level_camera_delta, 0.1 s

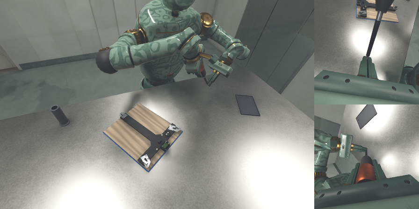R 197 421 599, 45 81 36, -28 52 -81, 35. L 279 546 662, -53 74 -42, -62 0 79, 2. Base. Camera 643, 0 73 68, 100 0 0

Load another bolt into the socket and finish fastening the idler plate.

R499502501500500500490 L499498500499500501499 B500500500
